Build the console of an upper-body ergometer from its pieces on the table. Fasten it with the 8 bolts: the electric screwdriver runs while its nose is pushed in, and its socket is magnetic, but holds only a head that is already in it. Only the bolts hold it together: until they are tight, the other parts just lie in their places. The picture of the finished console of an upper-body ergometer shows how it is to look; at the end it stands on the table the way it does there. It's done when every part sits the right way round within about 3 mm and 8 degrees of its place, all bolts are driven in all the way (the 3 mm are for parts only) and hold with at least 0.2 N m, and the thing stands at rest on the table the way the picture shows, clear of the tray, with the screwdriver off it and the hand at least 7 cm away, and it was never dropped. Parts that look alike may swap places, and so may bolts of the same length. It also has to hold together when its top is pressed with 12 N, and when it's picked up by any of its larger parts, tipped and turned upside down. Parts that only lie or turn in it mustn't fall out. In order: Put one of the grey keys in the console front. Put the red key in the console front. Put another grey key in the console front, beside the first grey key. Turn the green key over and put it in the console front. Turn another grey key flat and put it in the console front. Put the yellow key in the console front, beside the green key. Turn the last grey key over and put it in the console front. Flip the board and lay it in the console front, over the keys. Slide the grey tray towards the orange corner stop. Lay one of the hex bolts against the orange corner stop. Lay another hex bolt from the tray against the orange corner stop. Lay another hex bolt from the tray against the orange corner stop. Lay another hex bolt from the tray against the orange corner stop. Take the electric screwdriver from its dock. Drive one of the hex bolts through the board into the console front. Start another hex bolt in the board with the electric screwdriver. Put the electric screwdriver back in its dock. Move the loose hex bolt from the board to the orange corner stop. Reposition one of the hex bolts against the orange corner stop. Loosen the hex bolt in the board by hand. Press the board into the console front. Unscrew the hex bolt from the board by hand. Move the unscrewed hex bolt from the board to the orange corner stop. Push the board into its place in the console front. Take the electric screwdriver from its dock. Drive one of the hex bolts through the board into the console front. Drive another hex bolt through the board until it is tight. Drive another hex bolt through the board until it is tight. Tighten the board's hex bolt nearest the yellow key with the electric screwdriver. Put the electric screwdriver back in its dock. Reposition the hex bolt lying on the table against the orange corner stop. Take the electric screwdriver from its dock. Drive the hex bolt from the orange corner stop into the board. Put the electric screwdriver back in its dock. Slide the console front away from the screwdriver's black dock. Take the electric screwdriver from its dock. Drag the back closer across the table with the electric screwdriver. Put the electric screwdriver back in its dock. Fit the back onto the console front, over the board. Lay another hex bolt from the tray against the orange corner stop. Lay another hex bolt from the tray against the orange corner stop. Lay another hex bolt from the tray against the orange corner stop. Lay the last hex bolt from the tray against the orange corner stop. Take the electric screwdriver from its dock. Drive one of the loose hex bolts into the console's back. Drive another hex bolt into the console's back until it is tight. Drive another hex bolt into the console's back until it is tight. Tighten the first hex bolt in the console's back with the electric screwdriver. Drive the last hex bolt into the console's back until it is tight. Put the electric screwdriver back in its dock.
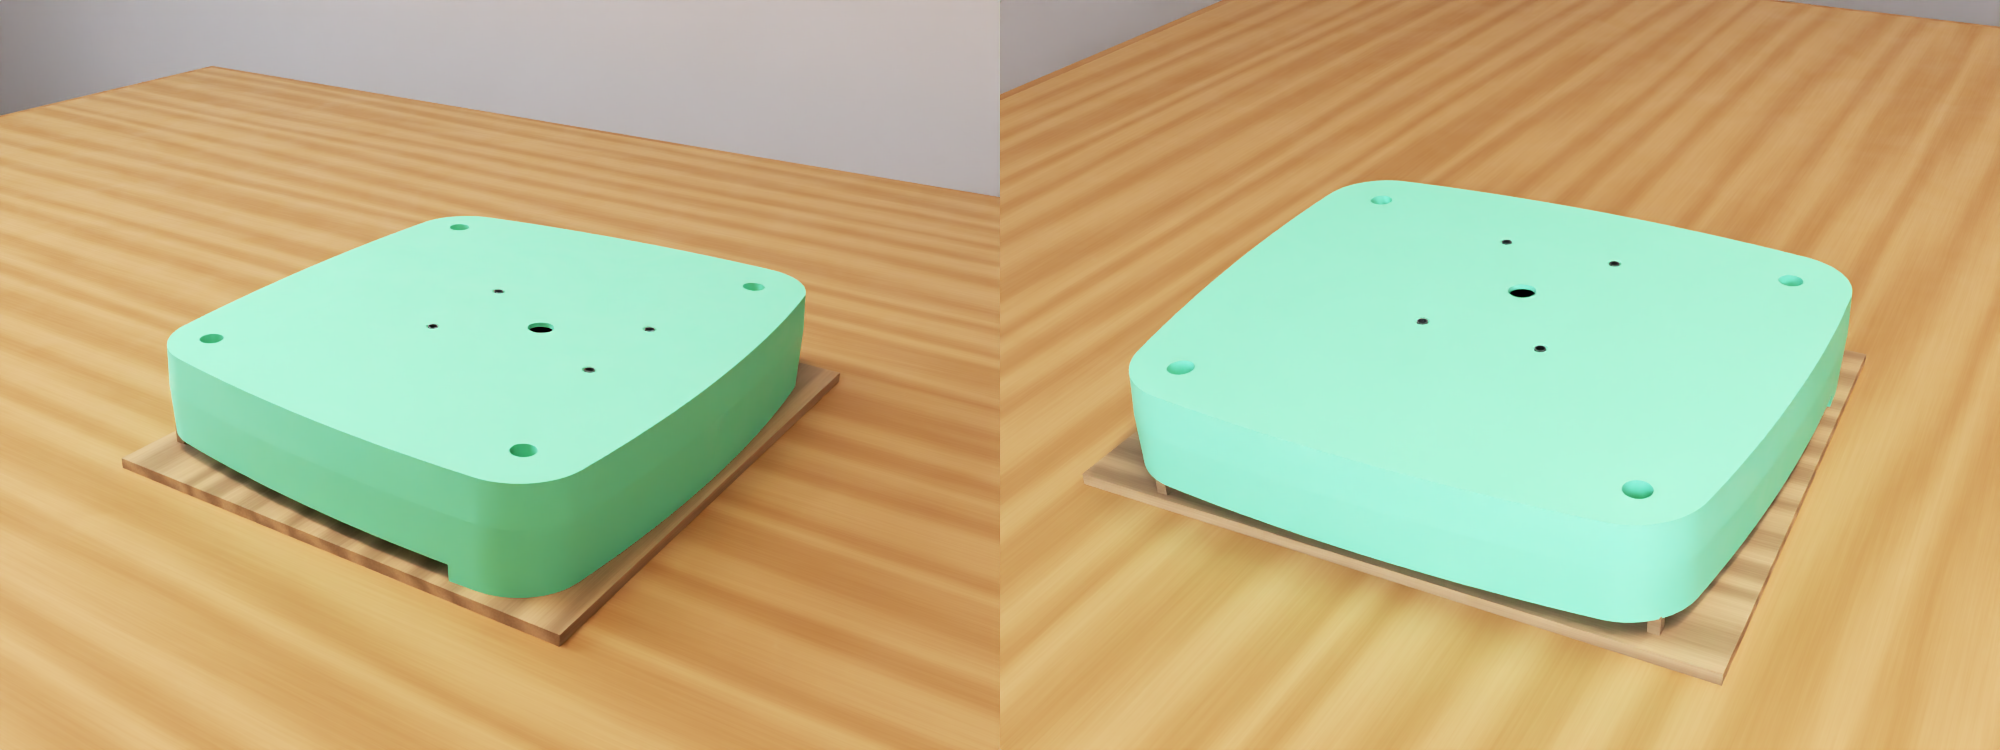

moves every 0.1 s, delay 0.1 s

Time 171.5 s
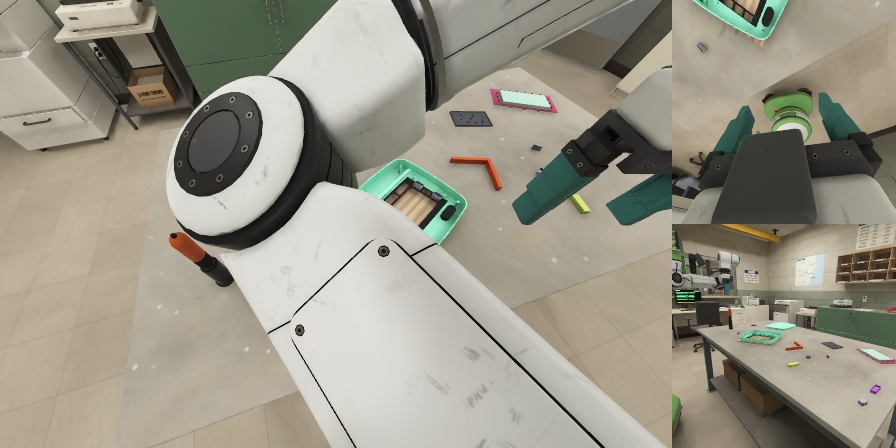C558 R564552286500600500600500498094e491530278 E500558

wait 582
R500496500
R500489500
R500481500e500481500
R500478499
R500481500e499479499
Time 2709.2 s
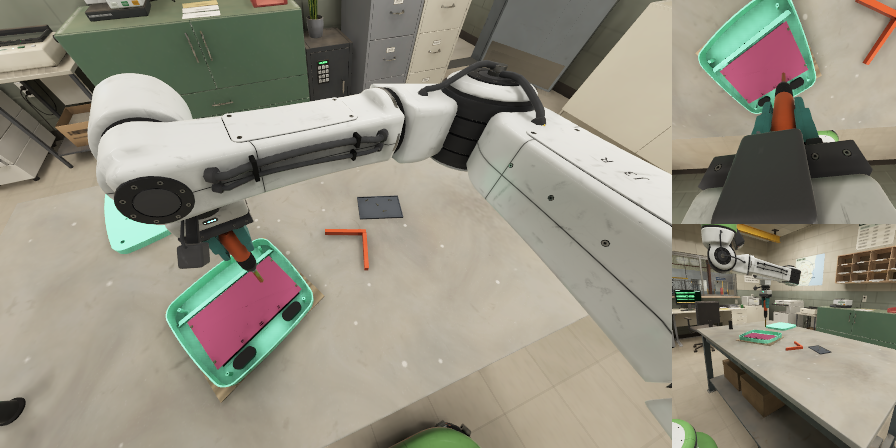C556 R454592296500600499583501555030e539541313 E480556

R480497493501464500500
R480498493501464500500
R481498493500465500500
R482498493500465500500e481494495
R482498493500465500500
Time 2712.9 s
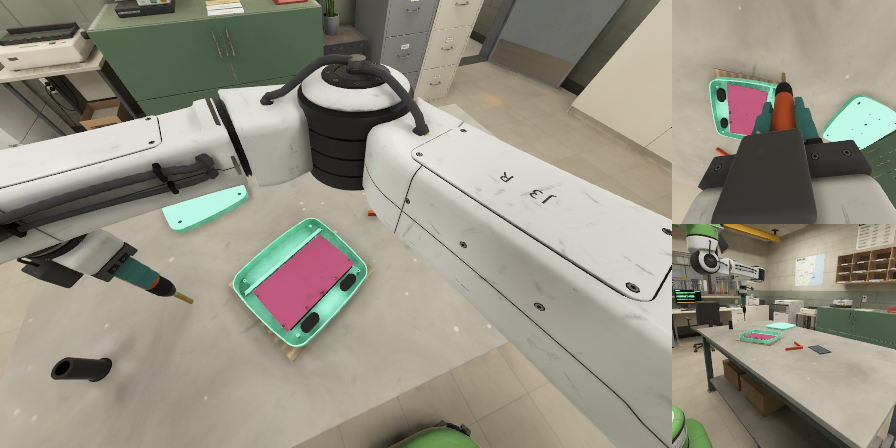C556 R416591283500600501406500533030e497533298 E480556

B492554500
B492553500
B493552500
B493550500
B494547500
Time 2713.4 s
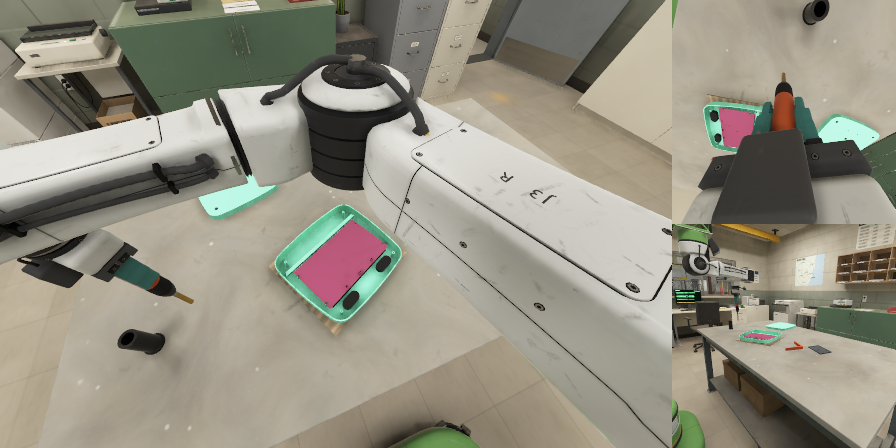C556 R416591283500600501406500533030e498533297 E480556

B494543499
B494540499
B495536500
B496530500
B497525500
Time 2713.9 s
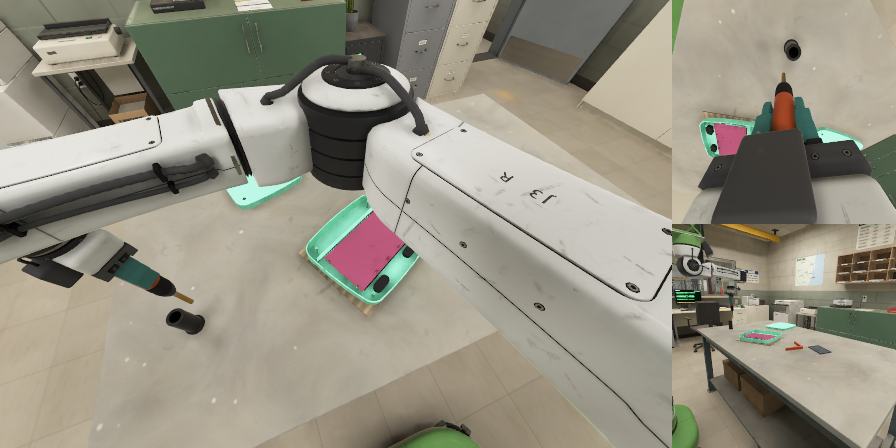C556 R417589280500600501405500532030e500531297 E480556

B497520500
B498514500
B499508500
hold
hold
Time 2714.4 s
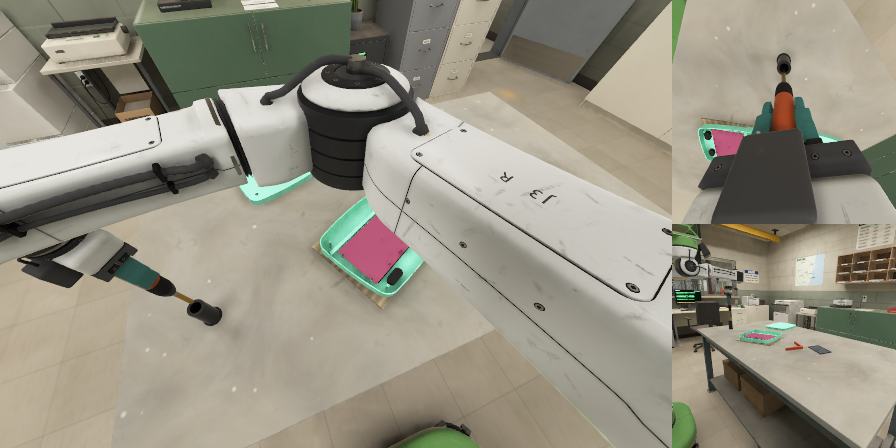C555 R419589284500600501406500533030e503531300 E480556

hold
hold
hold
hold
hold
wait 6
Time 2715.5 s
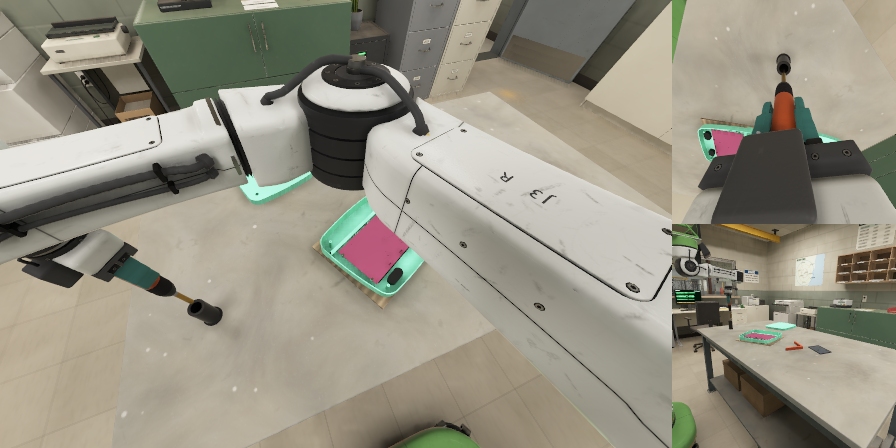C555 R419589284500600501406500533030e504531300 E480556

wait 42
R500505499
R498515498
R498523497
R498526497
R500527498
R500527500e501514498
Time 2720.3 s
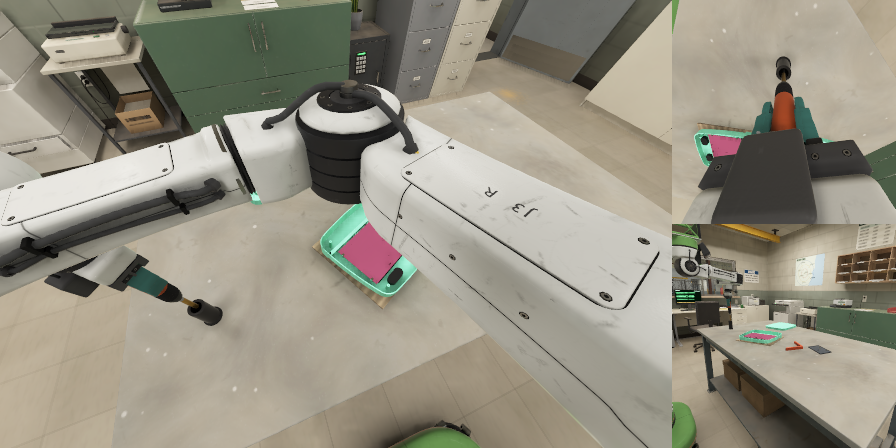C555 R419598283500600501406500533030e503537299 E480556

R500527500
R500526500
R500523499
R500520499
R500513499e500505498
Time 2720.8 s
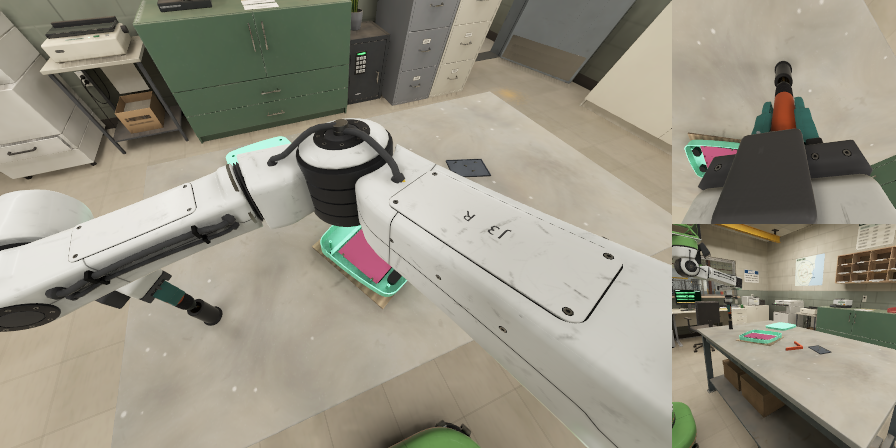C555 R419613283500600501406500533030e502546297 E480556

R500505500
hold
hold
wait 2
R500500500
R500503500
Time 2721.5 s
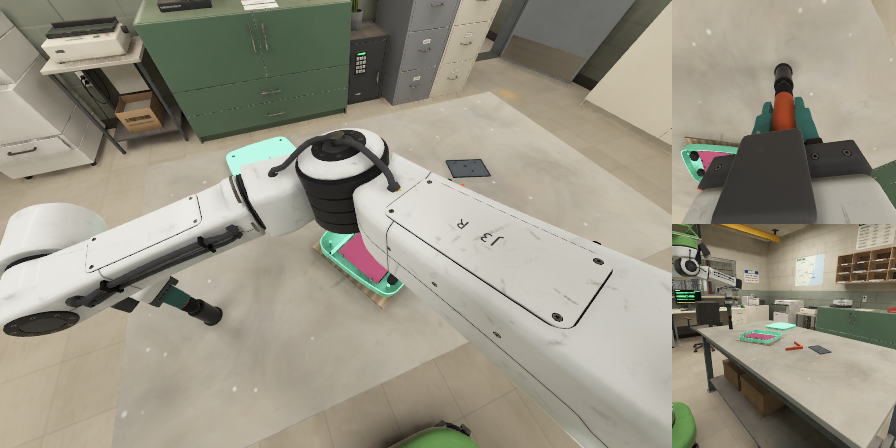C555 R418616283500600501406500533030e502546297 E480556

R501505500
R501504500
R501502500
hold
hold
hold
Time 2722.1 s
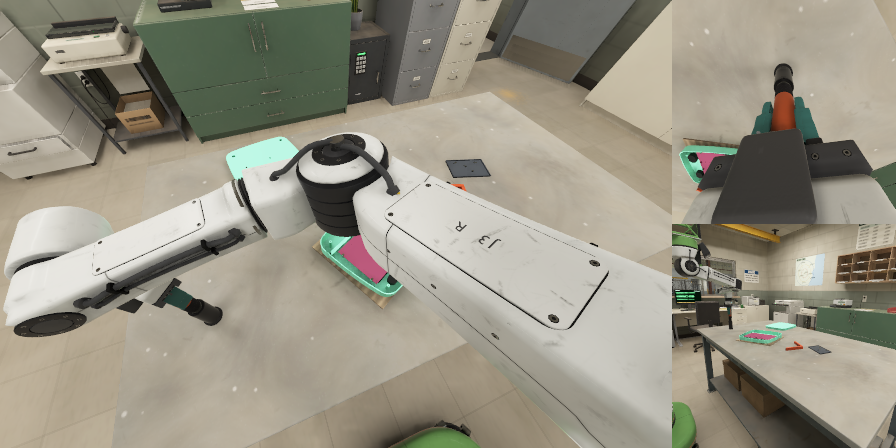C555 R419618283500600501406500533030e502547297 E480556

R501501500499499500500
hold
R500501499500500500500
hold
hold
R500501500499500500514
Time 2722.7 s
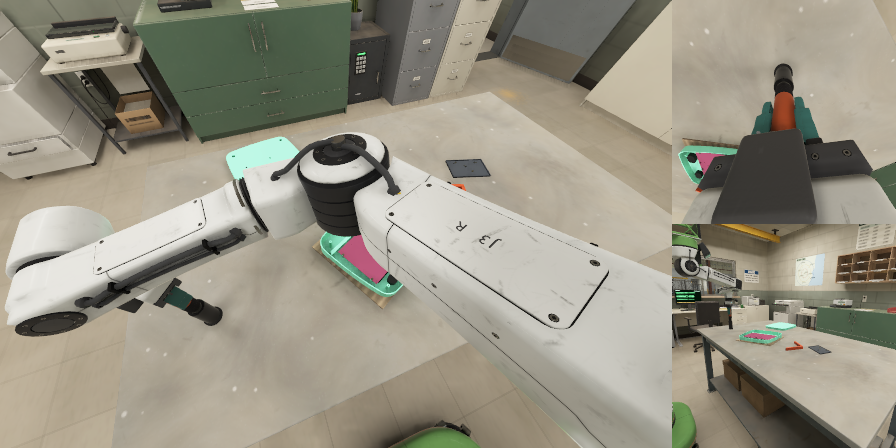C555 R419618283500600501405500533030e503547297 E480556

hold
R501501499500500500500
hold
hold
hold
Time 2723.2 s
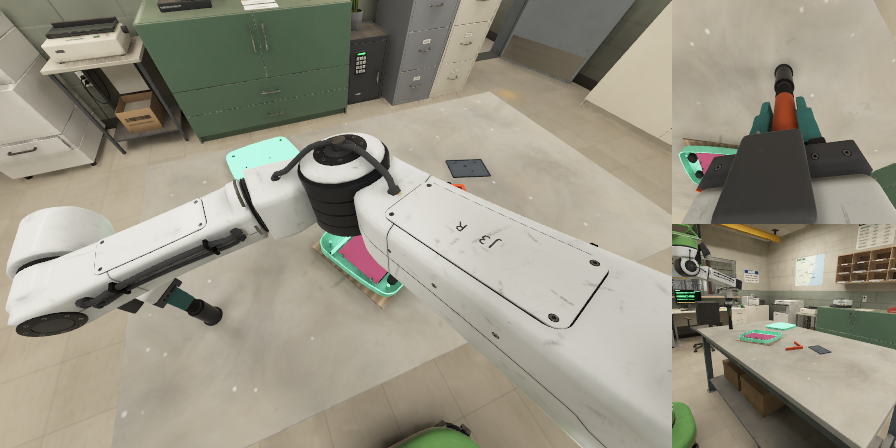C555 R419618283500600501405500532039e503548297 E480556

hold
hold
hold
R500500500
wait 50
R500494500
R500483500
R500470501
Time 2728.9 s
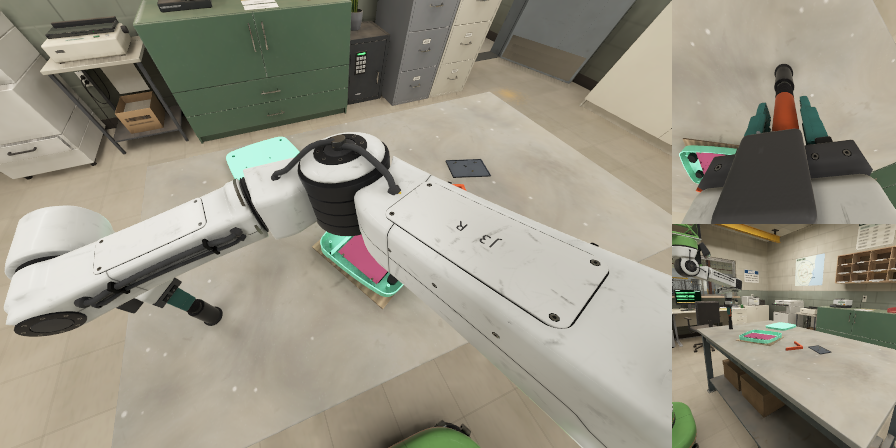C555 R419616283500600501405500533044e503546297 E480556

R500460501e500476506
R502459506500502500486
R508469516500506500500
R515484528500510500500
R521498537500514500500
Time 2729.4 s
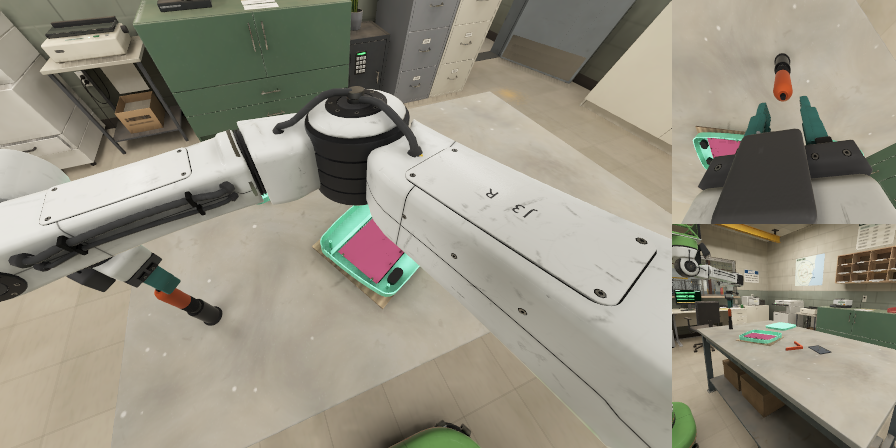C555 R422599290500600501408499540044e507537302 E480556

R526507541500516500500e527503514
R530510543500517500500
R531511542500517500500
R532512539500517500500
R532510537500517500500e530505511
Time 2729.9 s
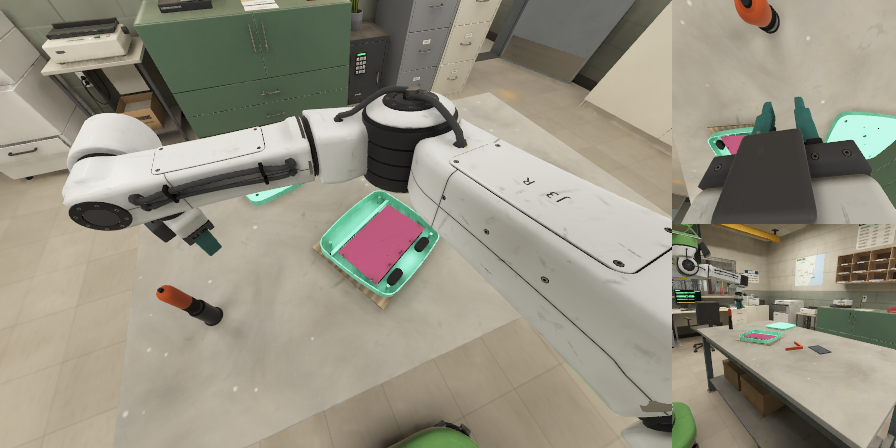C555 R436605311500600501424499565030e522542309 E480556

R534510537500516500500
R535510537501516500500
R536511535501517500500
R537511532500517500500e531504505
R539511531500517500500
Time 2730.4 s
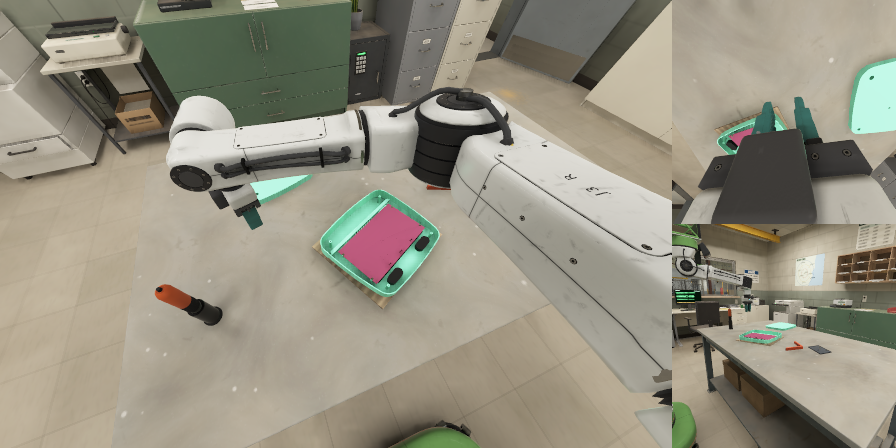C555 R455610330500600501447499585030e539544313 E480556

R540510530500517500500
R541510527500516499500
R542509526500516500500e532505501
R543511525500517500500
R545512524500517500500
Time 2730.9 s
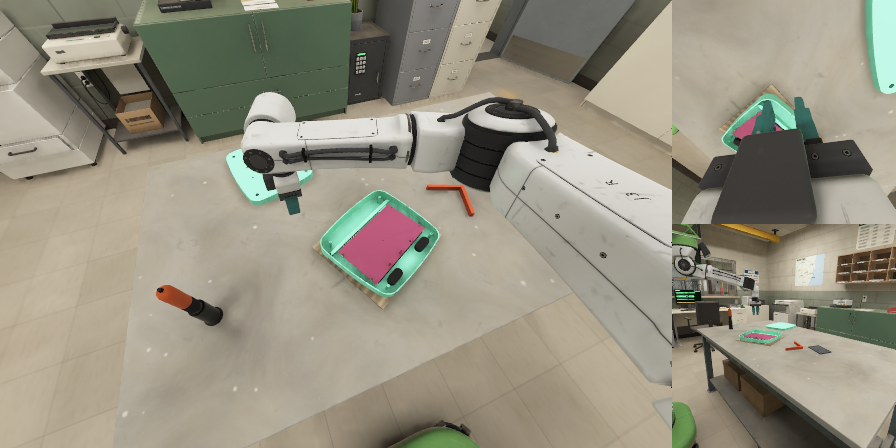C555 R474615343500600501472499596030e552547314 E480556

R546513522500517500500e533507497
R546512520500517500500
R546511518500517500500
R546511516500516500500
R548510515500516500500e531505492
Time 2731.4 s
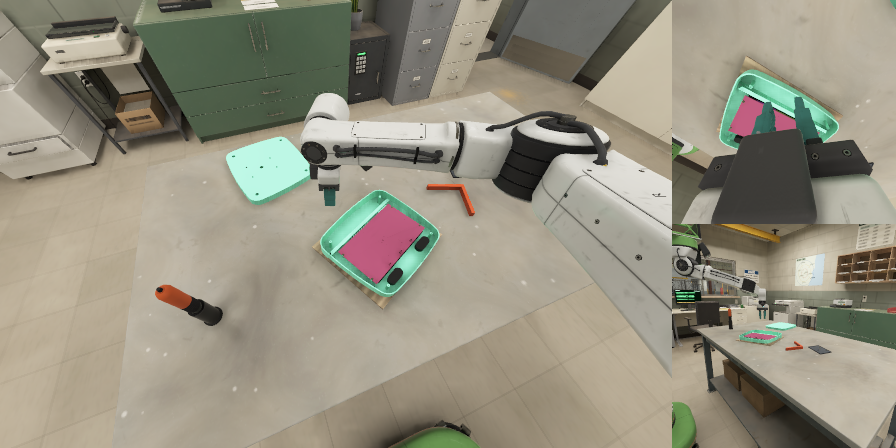C555 R497621354500600500503500600030e570551312 E480556

R548509513500517499500
R548508513500517499500
R548509511500517500500
R549508509500517500500e531504487
R550509505500517500500
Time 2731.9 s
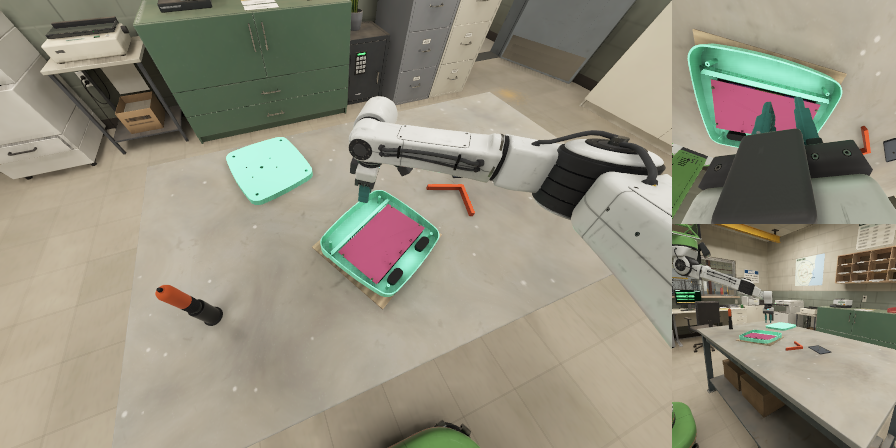C555 R525627362500600500536500593030e589555305 E480556

R549510502500517500500
R549511500500517500500e529507482
R549512499500517500500
R550512499500517500500
R550511498500517500500e525506480
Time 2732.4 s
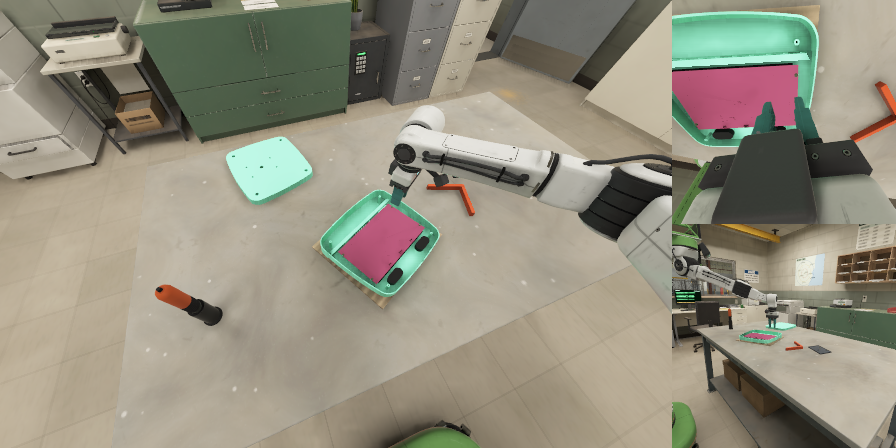C555 R551633362500600500562500578030e603559296 E480556

R544509497500515500500
R533507497500511500500
R520504497500507500500
R510501498
R503500499
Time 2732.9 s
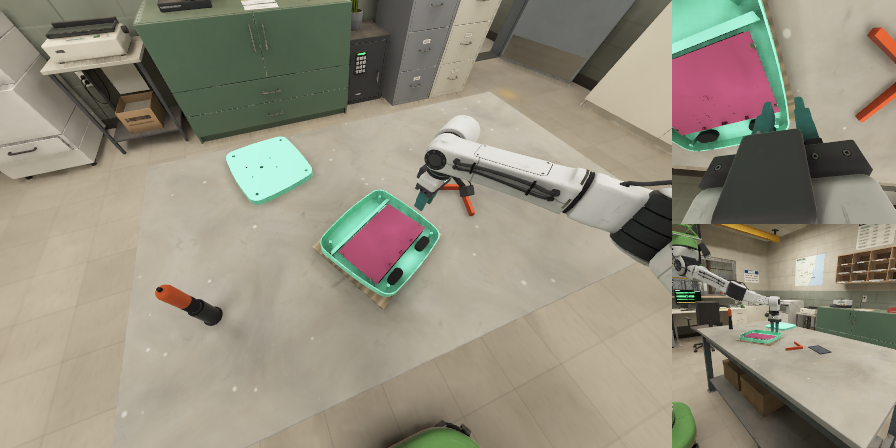C555 R566636361500600500575500566030e611561289 E480556

hold
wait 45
R500500500500500500488
R500505500
R499513499
R499518499
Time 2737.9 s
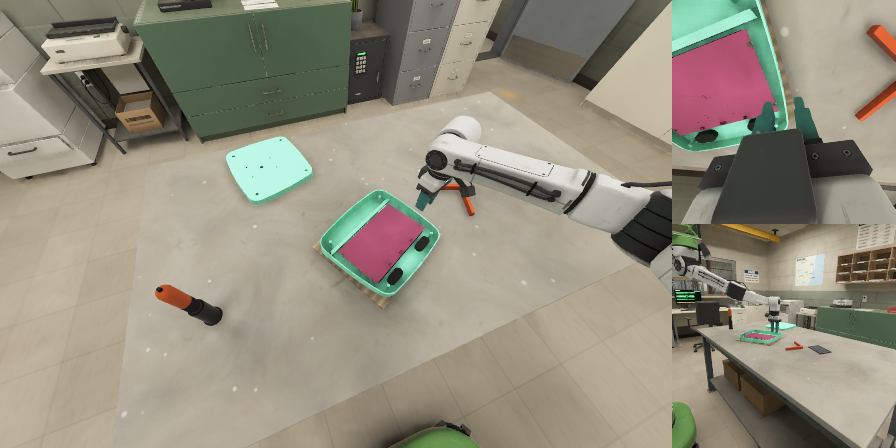C555 R566637361500600500575500566030e610561289 E480556

R500520499
R500518499e496506500
R499516499
R500509500
R500504500
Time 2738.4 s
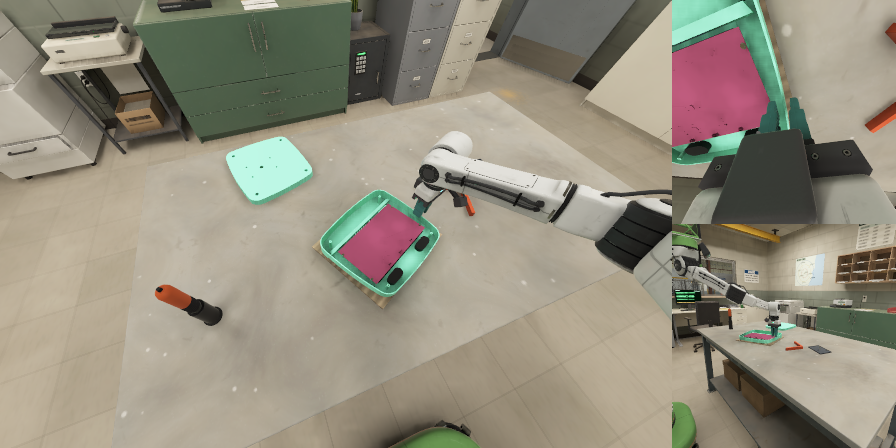C555 R566647361500600500575500566018e608566289 E480556

hold
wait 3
R500501500
R500504500
R499505500
R500505500
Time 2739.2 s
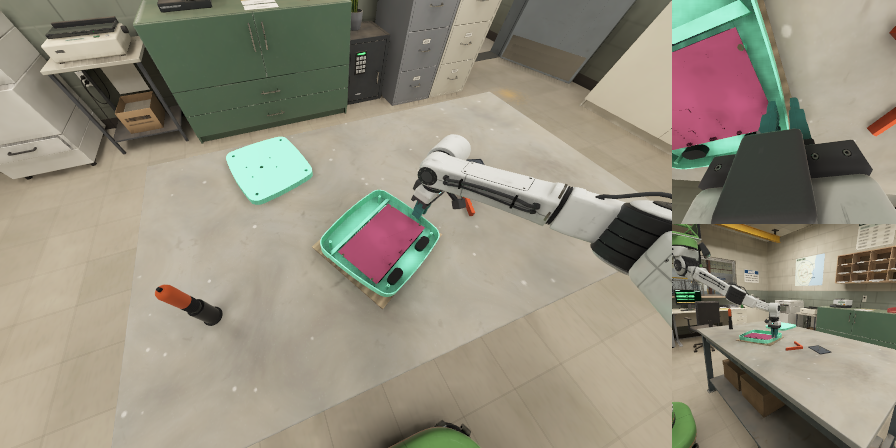C555 R566648361500600500575500566018e607566289 E480556

R500504500
R500504500
hold
R500501500
hold
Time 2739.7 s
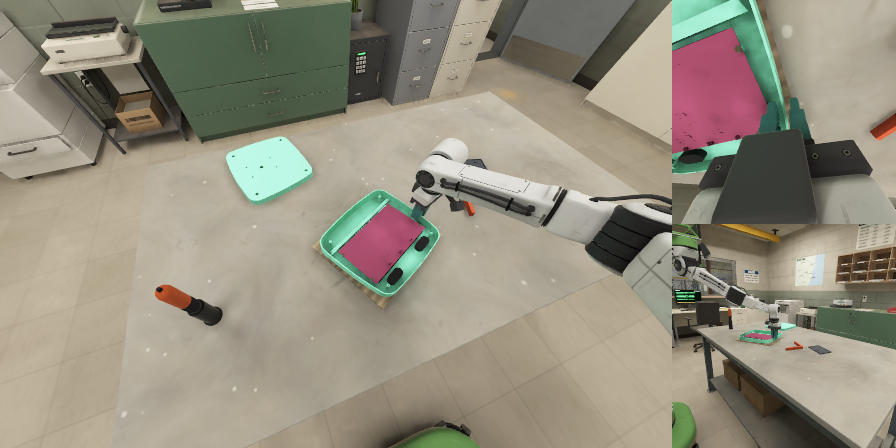C555 R566650361500600500575500566018e606567289 E480556

hold
hold
R500500500500500500482
hold
hold
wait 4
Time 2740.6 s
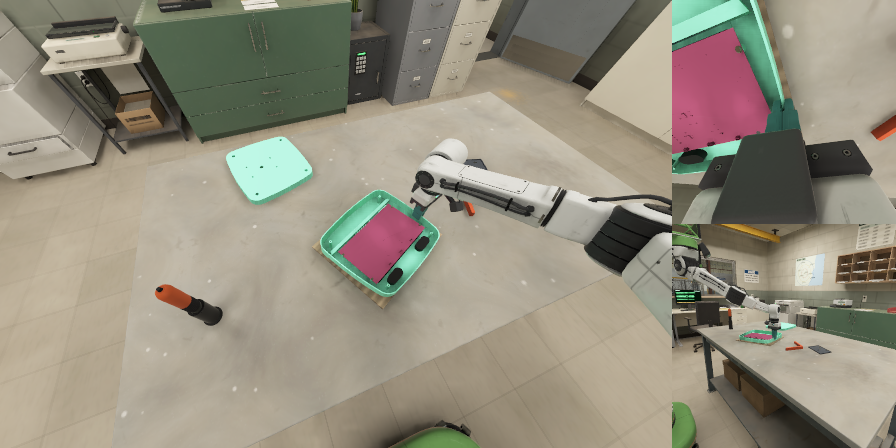C555 R566650361499600500575501566004e606567289 E480556

hold
hold
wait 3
R503499499501500499500
R506500498501501499500
R509500496
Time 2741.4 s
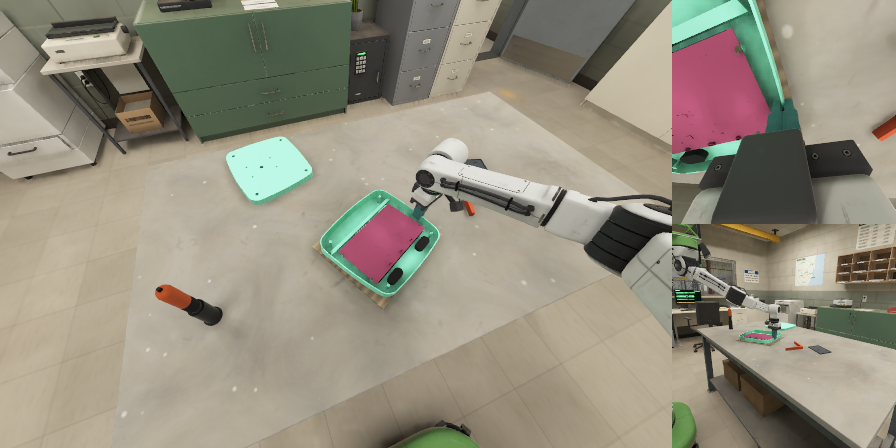C555 R566650361499600499576501565004e607568289 E480556

R511500496501502499500
R510500496501502499500
R510499496
R508499496501501499500
hold
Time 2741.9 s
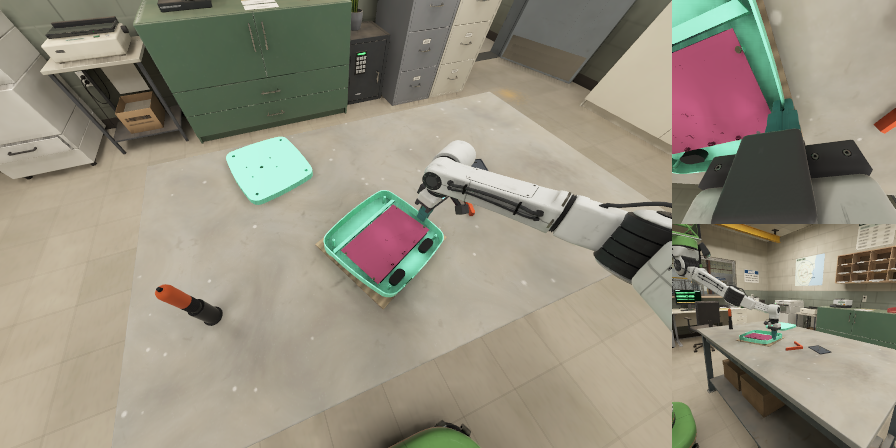C555 R570650359499600500579501562004e609568286 E480556

hold
hold
hold
R501499500500498499500
hold
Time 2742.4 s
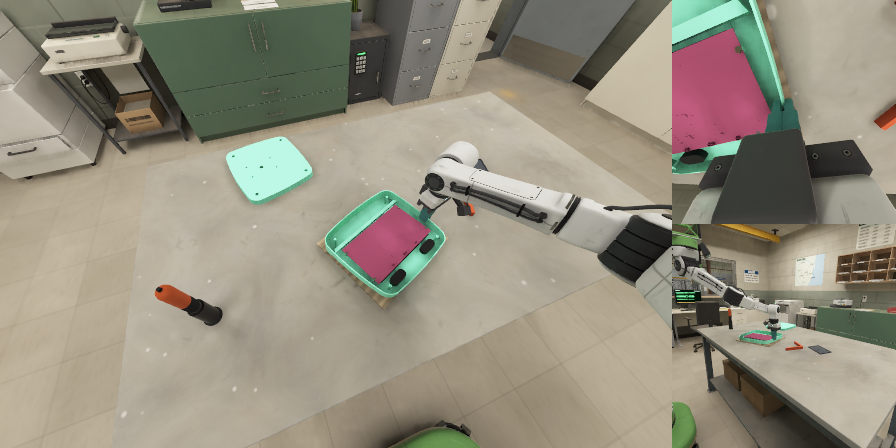C555 R570650359499600500579501561004e610568286 E480556

hold
hold
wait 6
R505499498500500499500
R511499494500501498500
R518499491501502498500
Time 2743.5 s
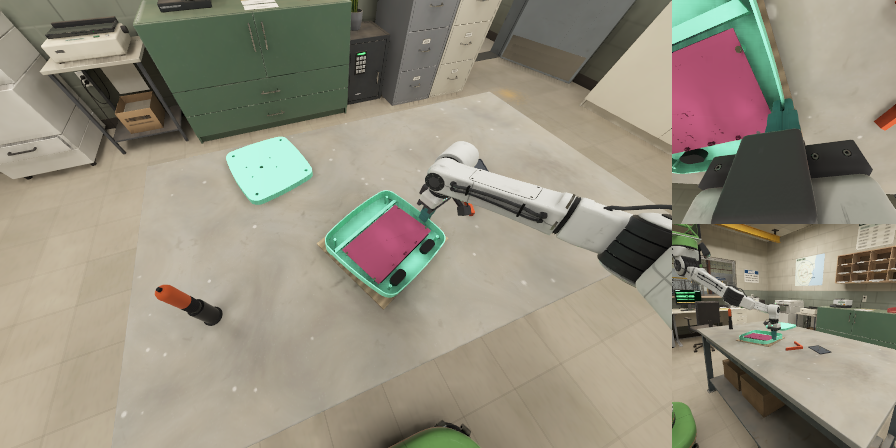C555 R571650358498600500580502560004e611568285 E480556

R519499490501503498500e514497489
R519499490501503498500
R519499490500503499500
R519499489500503499500
R519499489500503498500
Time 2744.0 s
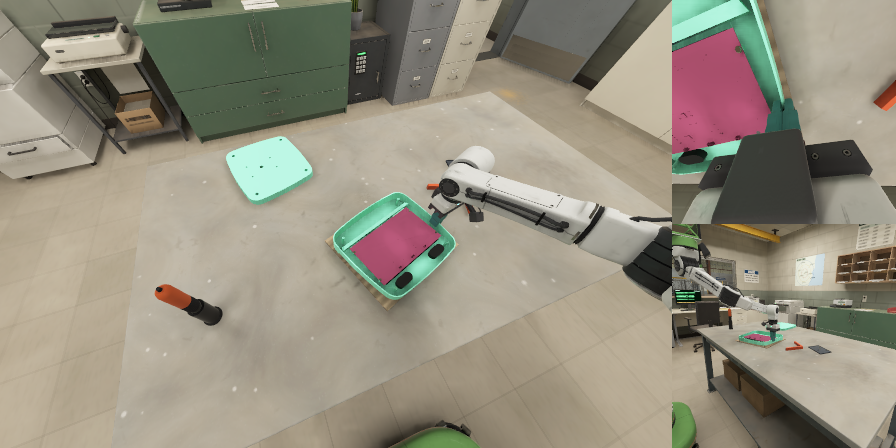C555 R580650353499600500585501553004e618568278 E480556

R518499489500504498500
R518499489500504498500
R518499489500504499500
R519499489500504499500
R519499489500504499500
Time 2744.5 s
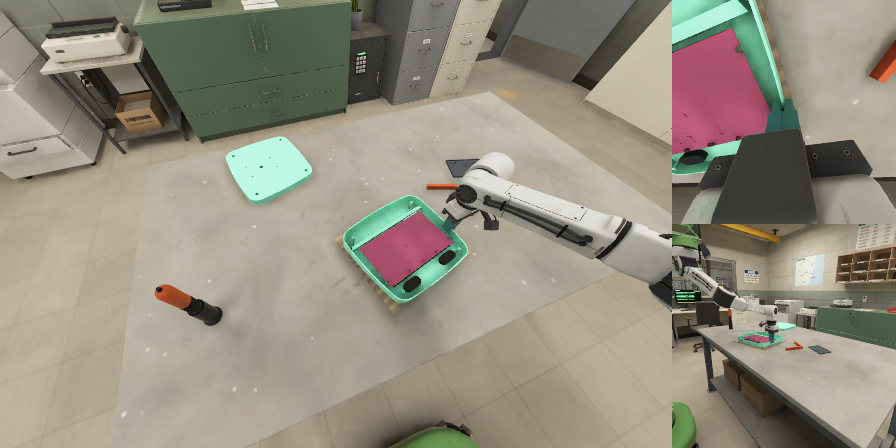C555 R588650348499600500588501547004e622569272 E480556

R519499489500505498500
R519499489500505498500
R519500489500505498500e509497487
R519500488500505499500
R519500488500505498500
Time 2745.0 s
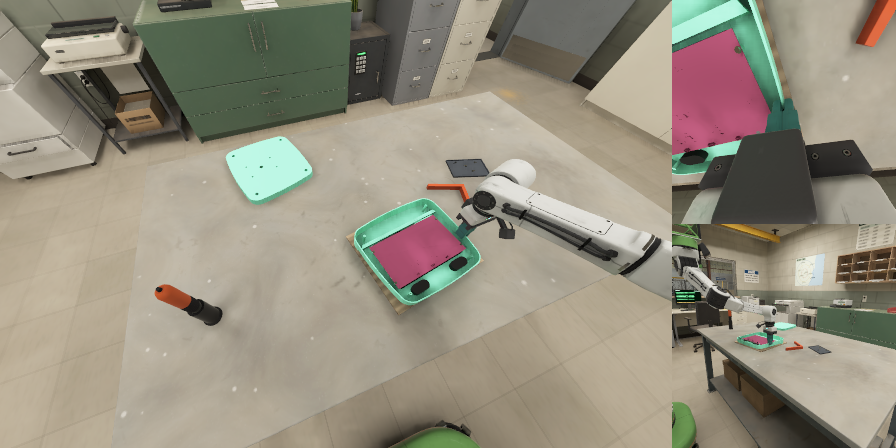C555 R597650343499600500592501538004e626569265 E480556

R519500489500505498500
R517500490500504498500
R514500492500503498500
hold
hold
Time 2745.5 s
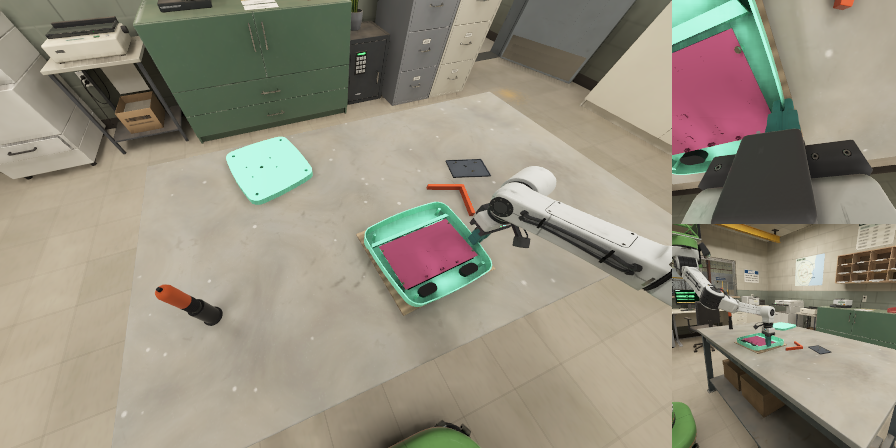C555 R604650338499600500595501531004e630569258 E480556

hold
hold
R502500499500500499514
R502500499500500499512
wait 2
R501500500
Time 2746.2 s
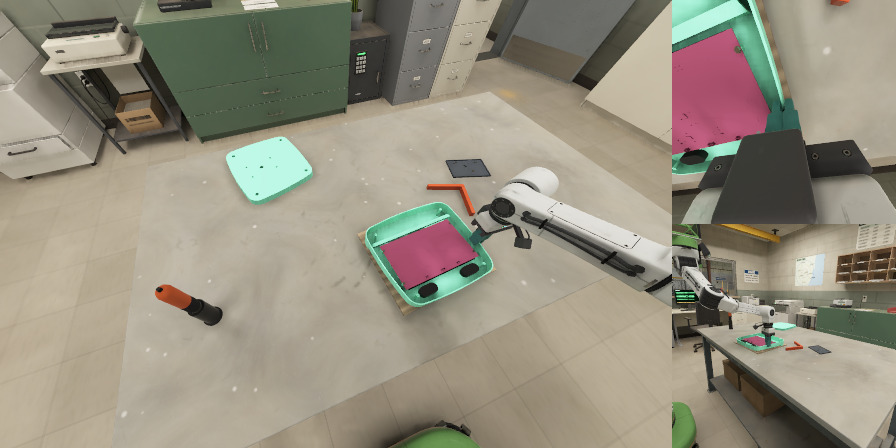C555 R605650337500600500595500530013e630569258 E480556

R500500500500500499500
hold
hold
hold
hold
hold
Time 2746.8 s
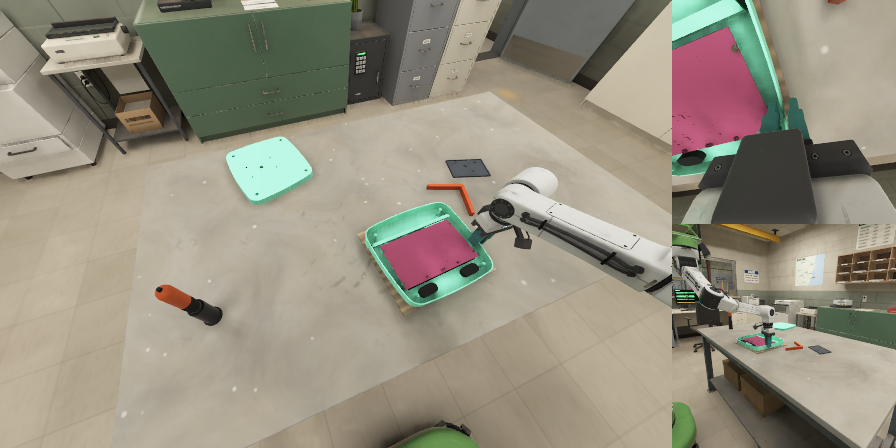C555 R605650337501600500595499530016e630569258 E480556

hold
R500498500500500500528
R500490500
R501481500
R500474499e508486499
R499472499
R500475500
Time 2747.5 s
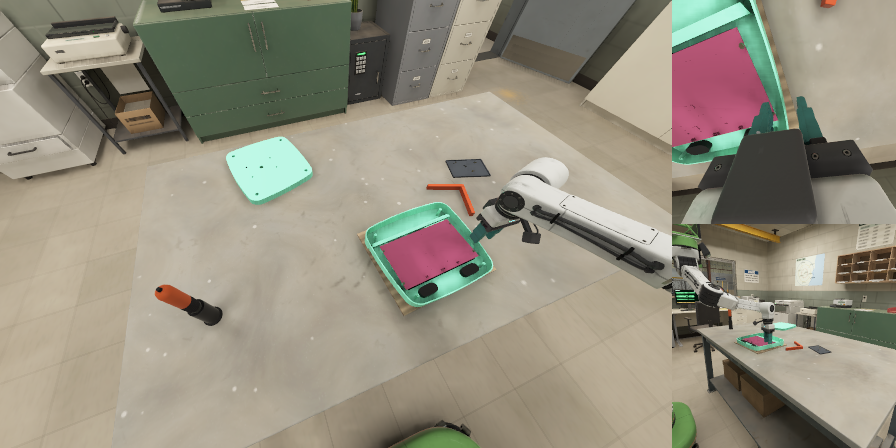C555 R605642337501600500595499530041e632566258 E480556

R500481500
R500489500
hold
hold
R500500500
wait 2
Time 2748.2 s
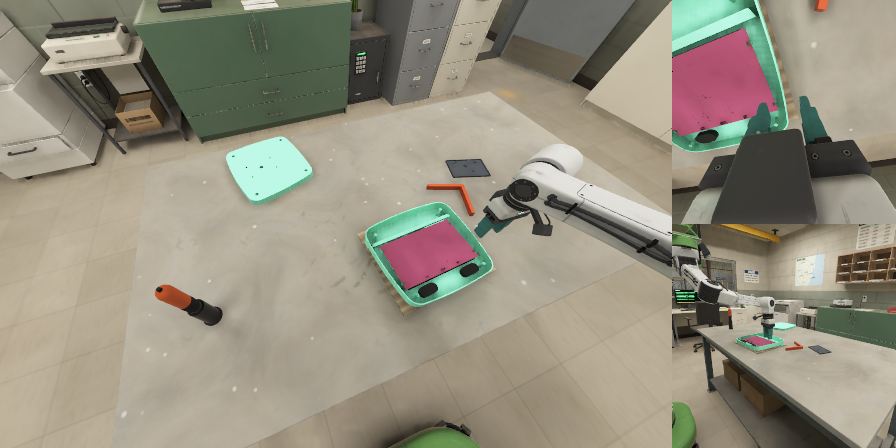C555 R605636337501600500595499530044e634562258 E480556

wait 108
R500498500
R500488500
R499476500500500500516
R493466499500496500500e507481502
R485460497500492500500
R473461495500486500500
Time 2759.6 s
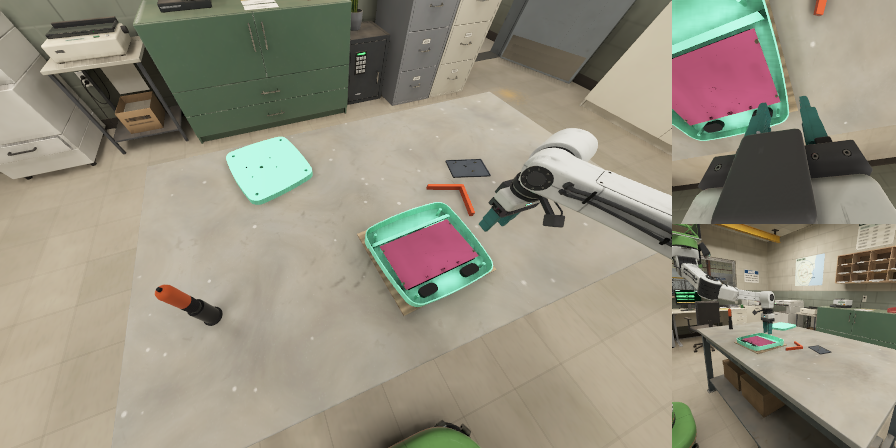C555 R602623337501600500594499535044e636556258 E480556

R463466494499481500500
R459469493499479500500
R459470493500479500500e497482518
R459470493500479501500
R458470492499479501500
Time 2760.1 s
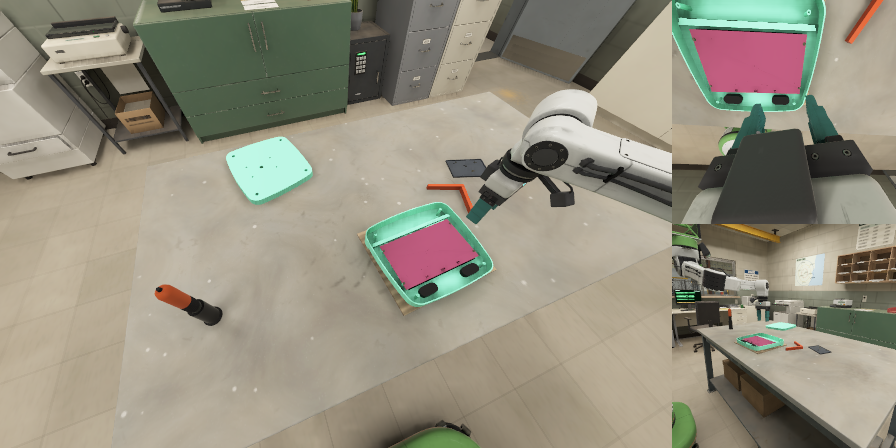C555 R582606333501600501575499566060e636547266 E480556

R457471491499478500500
R456474492500478500500
R454478492500477500500e485485527
R453481491499476500500
R452485490499475501500
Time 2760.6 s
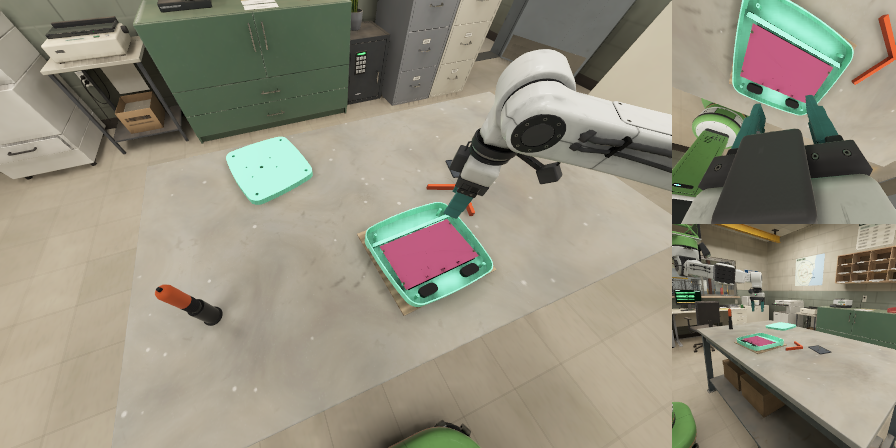C555 R561594329501600501546499589060e631541276 E480556

R452489489499475501500
R452492488500475500500e475493529
R452495489500474500500
R451497489500474500500
R451498489500474501500
